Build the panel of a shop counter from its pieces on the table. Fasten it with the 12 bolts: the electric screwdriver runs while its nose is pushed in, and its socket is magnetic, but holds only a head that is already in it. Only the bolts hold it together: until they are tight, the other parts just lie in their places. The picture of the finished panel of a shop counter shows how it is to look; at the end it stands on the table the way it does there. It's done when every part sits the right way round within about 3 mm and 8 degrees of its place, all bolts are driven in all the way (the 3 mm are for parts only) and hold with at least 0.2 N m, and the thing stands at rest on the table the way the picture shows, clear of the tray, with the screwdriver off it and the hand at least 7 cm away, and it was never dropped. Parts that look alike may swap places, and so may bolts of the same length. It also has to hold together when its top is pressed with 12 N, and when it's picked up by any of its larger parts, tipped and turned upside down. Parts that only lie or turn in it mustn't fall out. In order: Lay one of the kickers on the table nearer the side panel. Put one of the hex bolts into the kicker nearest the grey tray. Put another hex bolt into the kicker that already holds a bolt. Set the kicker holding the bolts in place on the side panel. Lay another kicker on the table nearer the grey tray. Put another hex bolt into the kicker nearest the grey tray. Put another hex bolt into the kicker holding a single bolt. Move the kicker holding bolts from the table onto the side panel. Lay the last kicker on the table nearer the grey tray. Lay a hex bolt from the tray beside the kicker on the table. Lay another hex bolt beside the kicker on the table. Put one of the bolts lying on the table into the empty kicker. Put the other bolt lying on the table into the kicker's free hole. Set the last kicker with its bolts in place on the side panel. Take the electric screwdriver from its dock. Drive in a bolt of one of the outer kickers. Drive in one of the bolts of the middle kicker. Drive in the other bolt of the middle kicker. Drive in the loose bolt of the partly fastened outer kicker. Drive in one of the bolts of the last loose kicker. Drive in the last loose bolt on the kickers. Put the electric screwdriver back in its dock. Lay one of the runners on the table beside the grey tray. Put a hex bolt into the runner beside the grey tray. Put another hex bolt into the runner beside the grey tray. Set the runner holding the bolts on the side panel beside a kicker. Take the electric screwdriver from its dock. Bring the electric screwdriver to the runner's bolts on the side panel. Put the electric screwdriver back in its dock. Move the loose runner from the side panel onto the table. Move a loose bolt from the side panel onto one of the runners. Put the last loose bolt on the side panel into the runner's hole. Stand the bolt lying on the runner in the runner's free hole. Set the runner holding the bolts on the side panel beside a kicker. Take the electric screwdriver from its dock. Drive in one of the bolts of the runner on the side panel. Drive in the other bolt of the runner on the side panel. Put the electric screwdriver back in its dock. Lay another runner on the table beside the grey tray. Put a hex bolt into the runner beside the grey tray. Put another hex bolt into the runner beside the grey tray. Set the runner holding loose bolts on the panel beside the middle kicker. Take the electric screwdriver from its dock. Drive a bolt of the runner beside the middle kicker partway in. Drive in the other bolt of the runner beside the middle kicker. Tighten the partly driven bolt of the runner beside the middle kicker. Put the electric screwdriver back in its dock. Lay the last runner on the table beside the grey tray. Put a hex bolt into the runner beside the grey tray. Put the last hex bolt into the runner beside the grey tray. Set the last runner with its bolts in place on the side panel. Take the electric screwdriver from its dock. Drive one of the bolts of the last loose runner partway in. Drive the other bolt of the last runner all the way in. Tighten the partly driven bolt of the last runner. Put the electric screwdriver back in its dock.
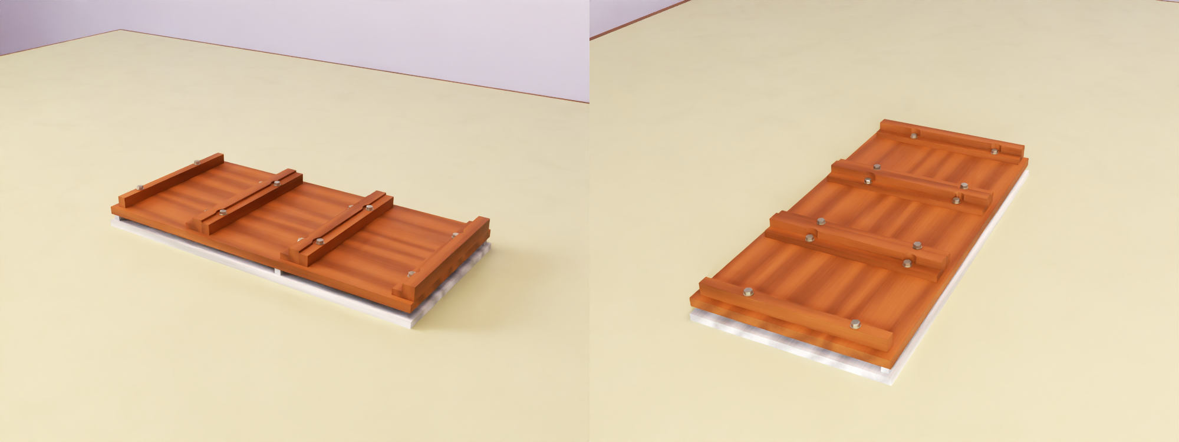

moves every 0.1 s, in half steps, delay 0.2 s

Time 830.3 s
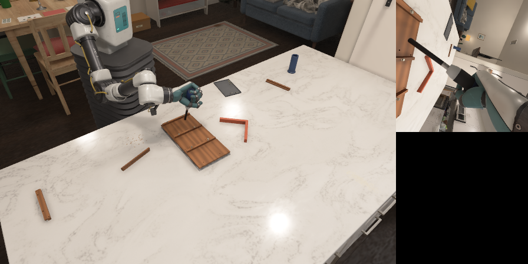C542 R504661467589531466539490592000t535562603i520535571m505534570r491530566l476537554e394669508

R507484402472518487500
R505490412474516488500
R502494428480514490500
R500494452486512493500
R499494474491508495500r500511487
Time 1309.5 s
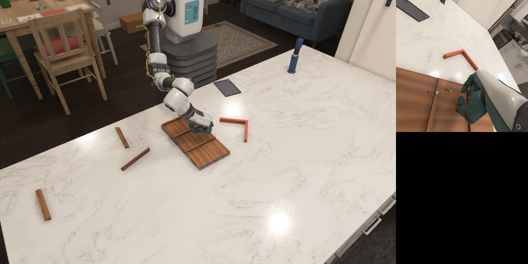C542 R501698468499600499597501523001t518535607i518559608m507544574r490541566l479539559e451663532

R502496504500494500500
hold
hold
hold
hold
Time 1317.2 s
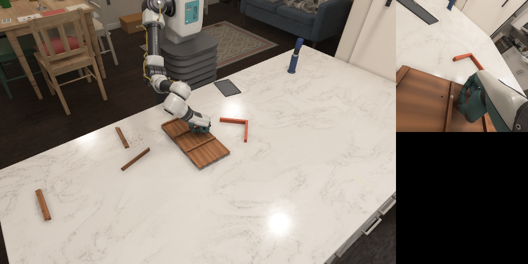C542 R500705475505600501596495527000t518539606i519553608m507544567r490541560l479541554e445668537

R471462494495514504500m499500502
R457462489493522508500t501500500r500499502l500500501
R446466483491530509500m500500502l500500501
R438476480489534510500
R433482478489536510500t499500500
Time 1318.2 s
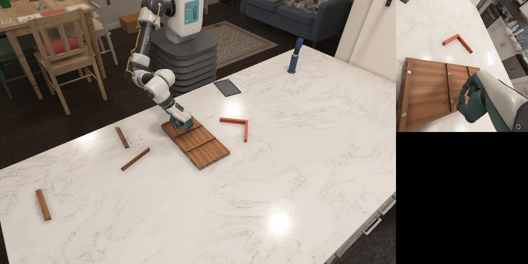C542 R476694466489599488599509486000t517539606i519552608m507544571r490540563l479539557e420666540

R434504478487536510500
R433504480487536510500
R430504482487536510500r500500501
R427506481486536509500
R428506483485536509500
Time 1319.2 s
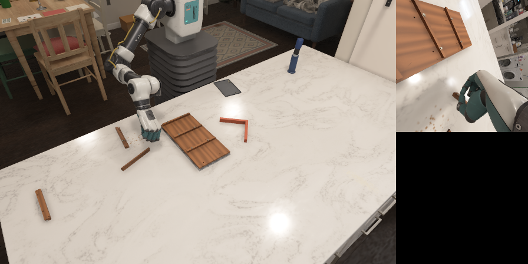C542 R441698454465592481570512430000t517539606i519552608m507544571r490540564l478539558e399659547

R447500481487528506500
R464500488491518504500
R476500496495512503500
R489496501
R496496502498502501500t501500500
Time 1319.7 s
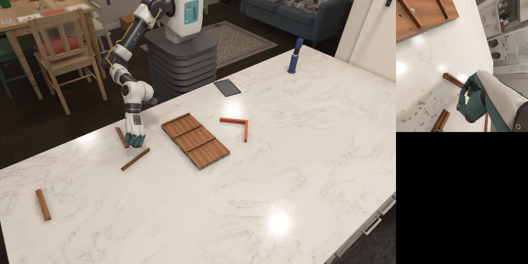C542 R428699449457588481552507415000t517539606i519552608m507544571r490540564l478539558e397658548

hold
hold
hold
hold
hold
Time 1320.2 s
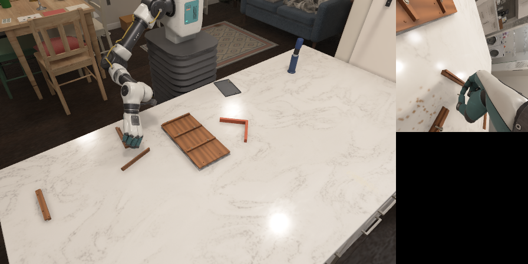C542 R427699449456588481551507414000t518539606i519552608m507544571r490540564l478539558e397658549

hold
B496500500
B485500500
B469500501
Rt499500500 B457500501
B454500501
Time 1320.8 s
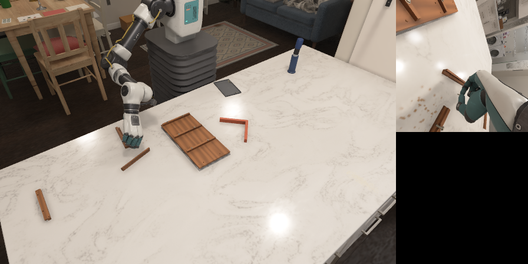C542 R425700451456588481551507414000t518539606i519552608m507544571r490540564l478539558e392658554

B459500501
B473500501
hold
hold
hold
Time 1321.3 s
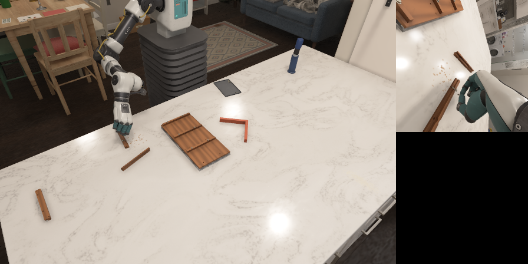C542 R413698468457588480551506414000t517539606i519552608m507544571r490540564l478539558e384659567

hold
hold
hold
hold
hold
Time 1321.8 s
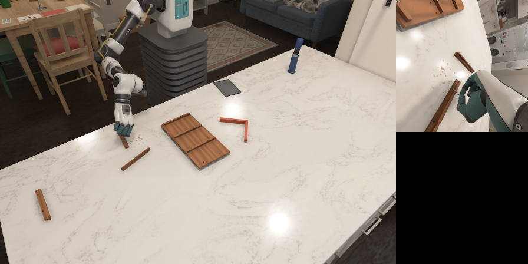C542 R414699467456588481551507414000t517539606i519552608m507544571r490540564l478539558e383658566

hold
hold
hold
hold
Rt501501500
hold
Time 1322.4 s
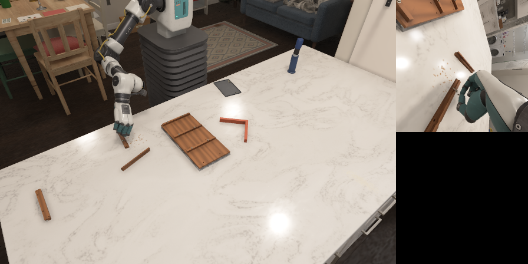C542 R414699467456588481551507414000t517539606i519552608m507544571r490540564l478539558e383658566

hold
hold
hold
hold
hold
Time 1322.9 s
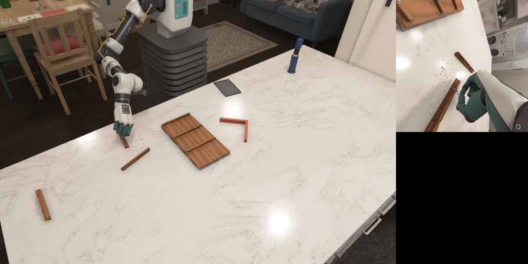C542 R414699467456588481551507414000t518539606i519552608m507544571r490540564l478539558e383658566

hold
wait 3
Rt499500500
hold
hold
hold
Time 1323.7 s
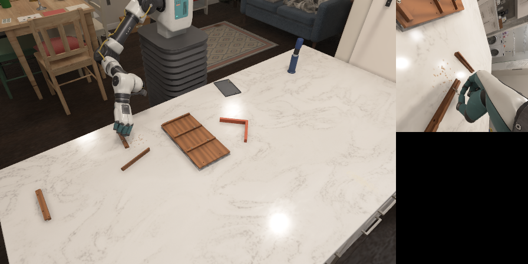C542 R414699467456588481551507414000t517539606i519552608m507544571r490540564l478539558e383658566

hold
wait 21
Rt500501500
R499494503500502500500
R497494504500504500500
R497492504500506500500
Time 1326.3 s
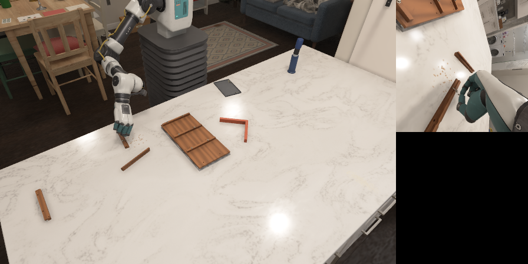C542 R414699467456588481551507414000t517539606i519552608m507544571r490540564l478539558e383658566

R496492502500506500500
R496492502
hold
R499496503498502501500
hold
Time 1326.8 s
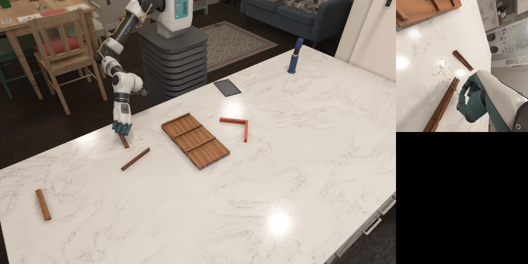C542 R413698467456588483548507413000t517539606i519552608m507544571r490540564l478539558e383658566

hold
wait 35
R500496504
R499498507498498505500
R498502514494498511500
R496506524490498520500
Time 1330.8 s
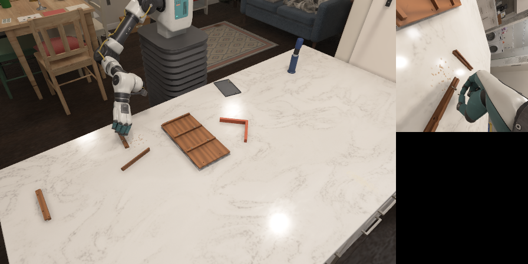C542 R412698467454587481548507412000t517539606i519552608m507544571r490540564l478539558e383658566

R493510532486498526500
R489512538482498533500
R487514539480498533500
R487516539481498535500
R490516536481496535500
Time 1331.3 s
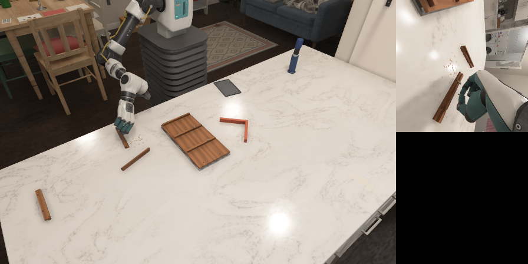C542 R410701474437572471548506412000t517540606i519552608m507544571r490540564l478539558e384666575

R491516533484498532500
R490512527487498524500
R493508519491498518500
R494504511494498511500
hold
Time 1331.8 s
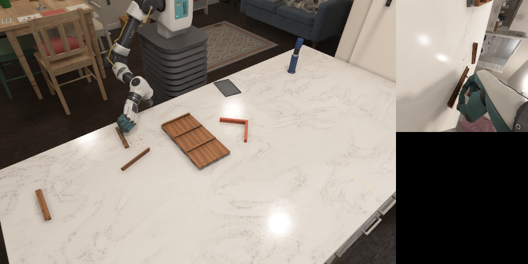C542 R406704480423552461548506413000t517540606i519552608m507544571r490540564l478539558e387673585

hold
R501496502
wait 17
R502498504
R502500504
R502502504
R501502502
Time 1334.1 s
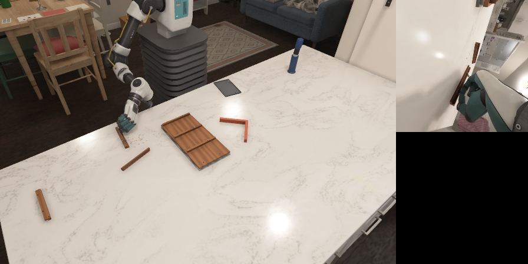C542 R406704481423550461548506413000t517540606i519552608m507544571r490540564l478539558e388674587

R501502502
hold
R499500498
R496498497
hold
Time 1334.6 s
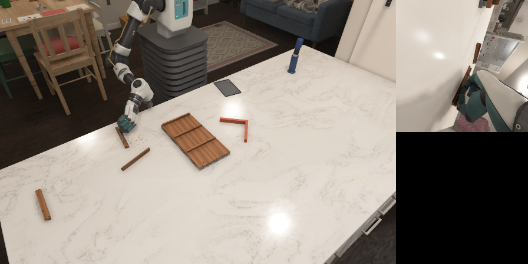C542 R406705481423550461548506413000t517540606i519552608m507544571r490540564l478539558e388674587

hold
R504498503
R504498505
hold
R501498502
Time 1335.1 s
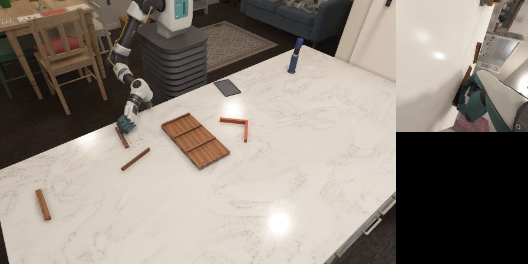C542 R406706481423550461548506413000t517540606i519552608m507544571r490540564l478539558e388674587

hold
hold
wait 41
Ri500499500
Rt500499500i500501500
Rt500497500i500503500
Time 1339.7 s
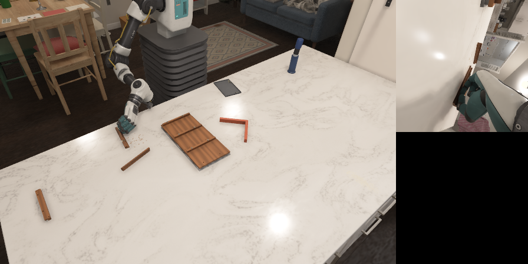C542 R406706481423550461548506413000t517540606i519552608m507544571r490540564l478539558e388674587

Rt500494500i499505500
Rt500496500i499506500m500500501
Rt500498500m500500502r500500501l500500501
hold
hold
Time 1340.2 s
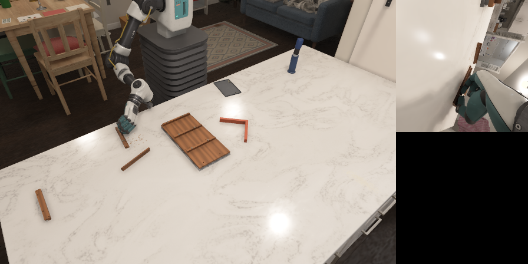C542 R406706481423550461548506413001t517535606i518559608m507544573r490540565l478539558e388674587

R504494503
R504490505
R507484506
R508476507500502500500t500495500i499504500r500500501
R511470508498504496500t500492501i499507500
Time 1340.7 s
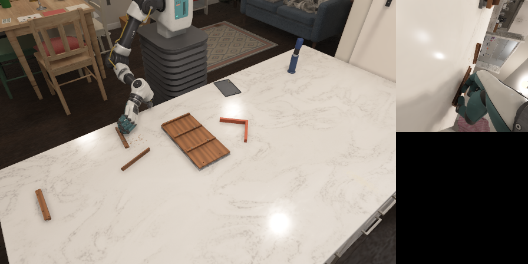C542 R407705481423550461548506413002t517535606i518559608m507544574r490540565l478539559e388674587

R510466507497508495500m499500501
R507470506495514489500t500497500l501500501
R505476502493522485500
R504486503493528479500
R502494504492530477500
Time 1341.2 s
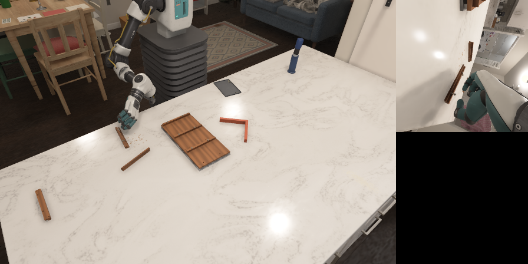C542 R408699483423554466540501409012t517528607i517566608m506544574r490540566l479539560e389674585

R500496504491532476500
R500496504491532476500
R502496504491532476500
R502498504492534477500
R502498504492534477500
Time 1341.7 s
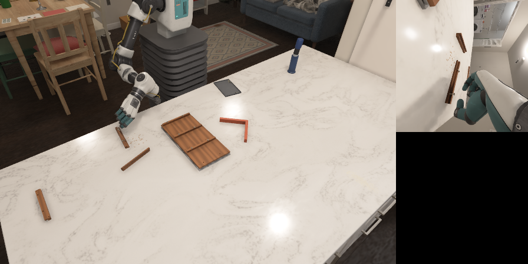C542 R409699484429568482514488402012t517528607i517566608m506544574r490540566l479539560e394676582

R500496504492532477500
R498496505491532476500
R498494505491532476500
R500496504493532475500
R500496504493532475500
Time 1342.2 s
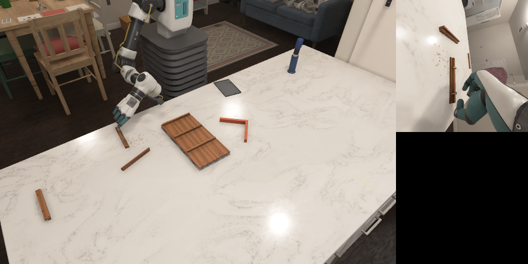C542 R409699485441580495483481403012t517528607i517566608m506544574r490540566l479539560e399676578

R500496504492532477500
R499498507492532477500
R499498507491532476500
R498496505491532476500
R498496505491532476500
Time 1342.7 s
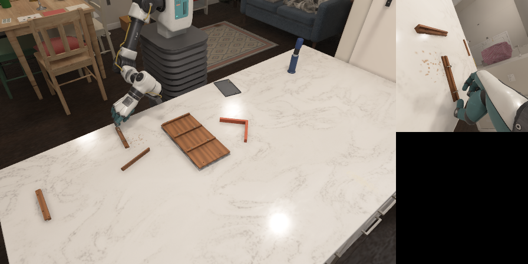C542 R409700486459591503454482413012t517528607i517566608m506544574r490540566l479539560e400675575

R499496507491532476500
R499498507492532477500
R497498508492532477500
R497498508493532475500
R499498507493532475500
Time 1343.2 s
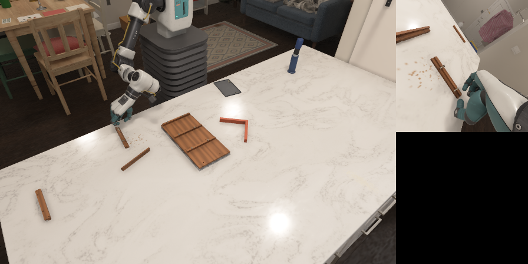C542 R410701487480598504429488431012t517528607i517566608m506544574r490540566l479539560e397672572

R499496507493530479500
R499498507493526481500
R499496507496520486500
R500496504498512490500
R502496504497506495500
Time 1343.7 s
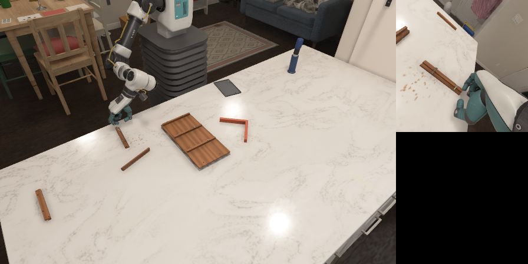C542 R410701489498600501413499450012t517528607i517566608m506544574r490540566l479539560e392668570

hold
R501496502
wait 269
R500496500500498500500t500505500i501495500
R501496497500494500500
R500494491502486499500i500495500
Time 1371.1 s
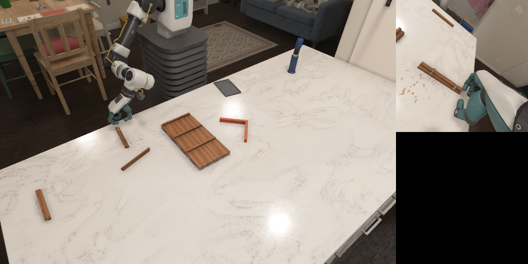C542 R410701489500600500412500452012t517528607i517566608m506544574r490540566l479539560e391667570

R500492487503478501500i500496500
R500490480503470501500t500501500
R501492478504464500500t500502500
R502492475504460498500t500499499i500498499
R503494474504460498500t501502498i501495498m500500499r500500499l500500499
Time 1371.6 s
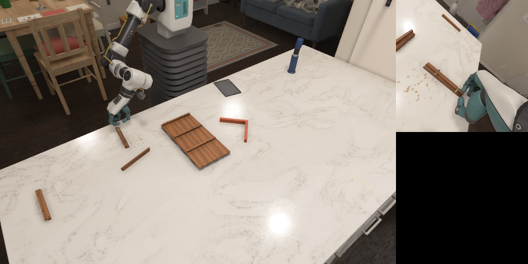C542 R410700485500600502421501438004t517533607i518560608m506544574r490540566l479539560e387663569

R503494474504460498500t501506497i502492496m501500497r500500497l500500497
R503492474504460498500t501509496i502491495
R502492477504460498500t499500501i499503501m500500501r500500501l500500501
R501494478504460498500t499497502l500500502
R501494478502460499500t499496503
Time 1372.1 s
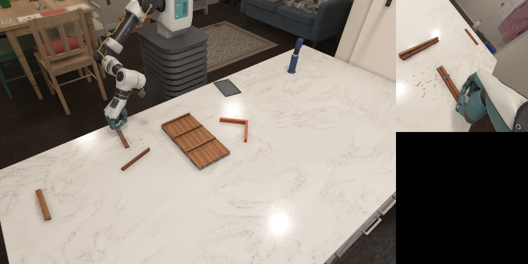C542 R410700479499600506447505415000t518540603i520552604m507544572r490540564l479539557e380656567

R502492475502460499500m500500501
R502492475501460497500
R500494476501460497500
R501496478501460497500
R501496478501458497500
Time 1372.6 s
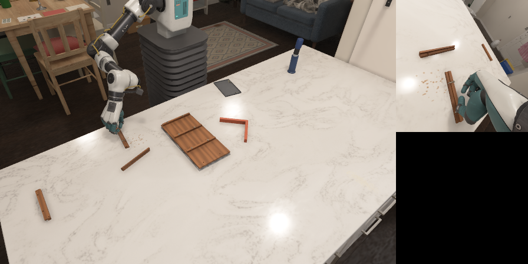C542 R410699472498600509479508403001t517535607i518558607m506544574r490540566l479540559e376648564

R501496479498460496500
R498494481496460497500
R498494481496460497500
R498494481496460497500
R499496483496460495500
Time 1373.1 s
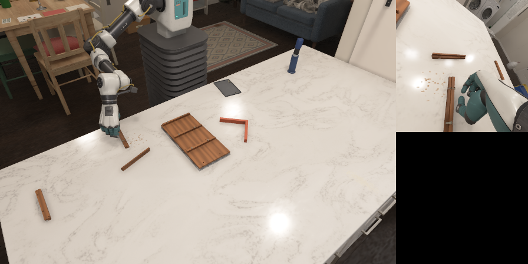C542 R410699467497600508514508401001t517535607i518558607m506544574r490540566l479540559e376644562

R498496486494460496500
R496496486494462496500
R497498488494466496500
R498498492494472496500
R501498497495482498500
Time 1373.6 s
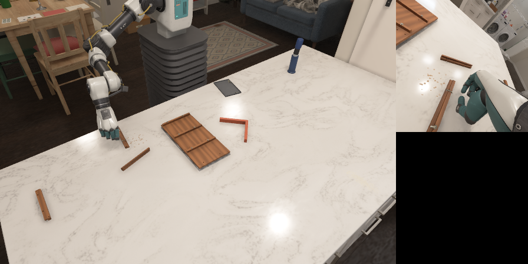C542 R409699462498600503546504411001t517535607i518558607m506544574r490540566l479540559e378643559

R500496500497490499500
hold
R502496504
hold
hold
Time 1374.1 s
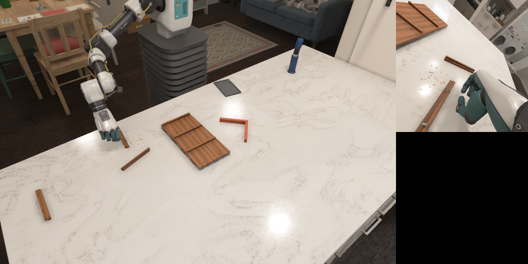C542 R409699460499600500556501417001t517535607i518558607m506544574r490540566l479540559e379643558

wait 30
R502498504
R507500506497500499500
R515504508496500497500
R526510514494500496500
R530518517494500496500
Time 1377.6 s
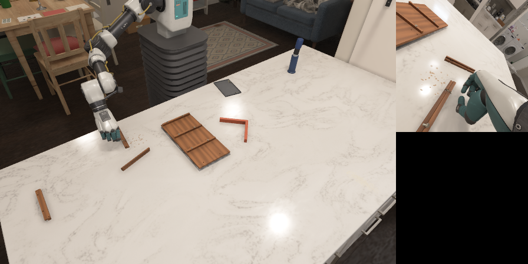C542 R410700461500600500556500417001t517535607i518558607m506544574r490540566l479540559e378643559

R527522516
R518520514496500497500
R509516509
R503510505
R501504502
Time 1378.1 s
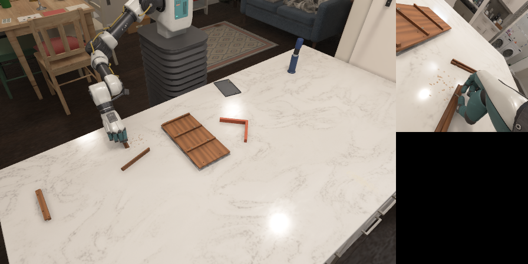C542 R416705463503600496556495417001t517535607i518558607m506544574r490540566l479540559e378647562

hold
hold
hold
Rt500506500i500496501
hold
Ri500495500
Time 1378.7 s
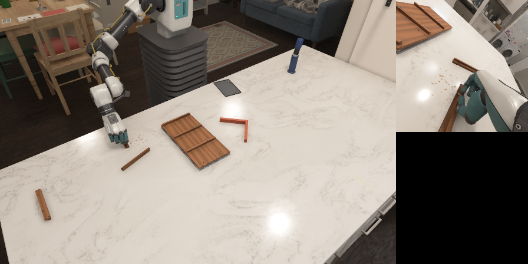C542 R416706463503600496556495417000t517536607i518558608m506544574r490540566l479540559e379648562

Rt501504500i501495500
Rt501500499i501498499
Rt501502497i501497497m500500497r500500497l500500498
hold
Rt500504498i500496498m500500497r500500497l500500497
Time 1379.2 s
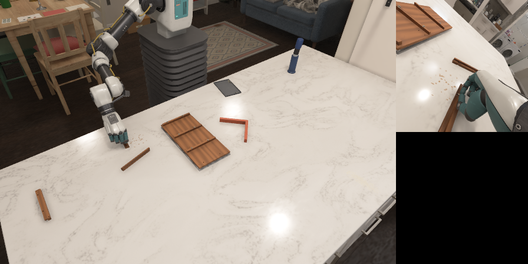C542 R416706463503600496556495417000t518540606i519553608m506544573r490540564l479540558e378648562

Rm500500497r500500497
Ri500497499m500500497r500500497l500500498
Rm500500497l500501498
Rm500500497r500501498l500501498
hold
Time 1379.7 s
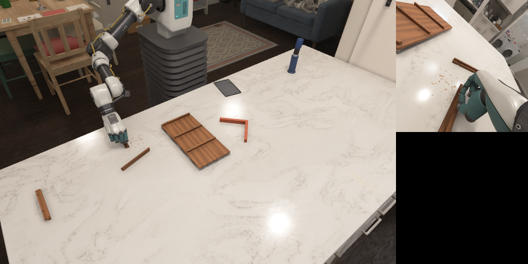C542 R416706463503600496556495417000t518540606i519553608m507544567r490541560l479541554e378648562

hold
Rr499501499
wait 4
Rt500503499
R499492503t500502499i500498499m500500501r500500501
R499486503m500500502r500500502l501499501
R502476504499500503500m500500503r500499502l501499502
R502472504497500508500t500501499r500499502
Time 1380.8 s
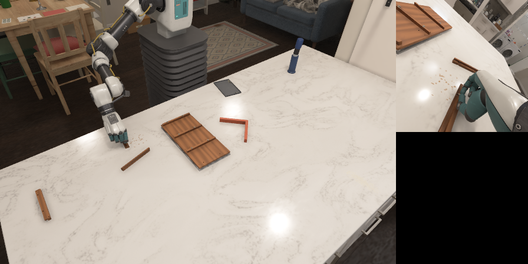C542 R416706463503600496556495417000t518540606i519553608m507544567r490542560l479540554e378647562

R502470504495502513500m500500502r500499502l500500502
R500474504492504521500m500500502
R499480507491504528500
R502486508490506536500r500500501
R503488507487506539500i500499500m500500501l500500501
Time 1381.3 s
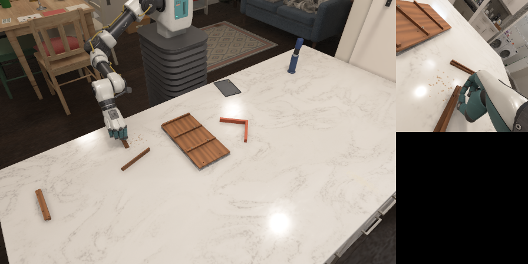C542 R415701464492599492555498416000t517540606i519553608m507543570r490540562l479540557e376646562

R503488507486506537500r500500501
R501490506487506535500
R501490506490504527500t500501500
R501494506494504520500
R500494504497502512500
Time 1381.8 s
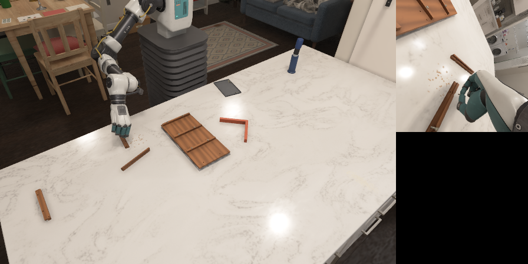C542 R414698464463591484550505414000t517540606i519553608m507543571r490540564l478540558e384657565

R499496503
hold
hold
hold
Rm500500501
